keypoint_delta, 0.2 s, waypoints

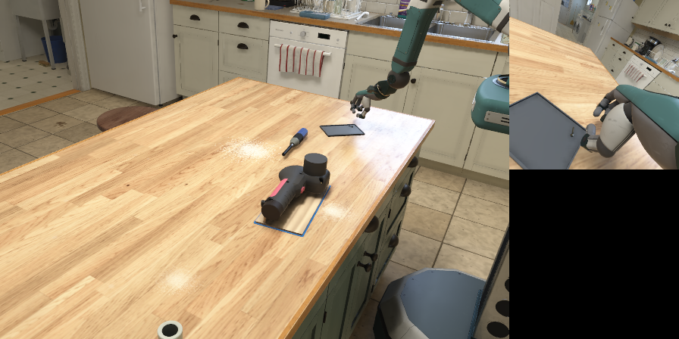R 419 610 1606, -26 96 -1, -30 -8 95, 9, tips 18 30 106, 18 64 108, 6 43 74. Base. Camera 653, 2 47 88, 100 -4 0

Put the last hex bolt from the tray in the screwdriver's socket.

R508511494473491497477491507t500500500i500500500m500500499
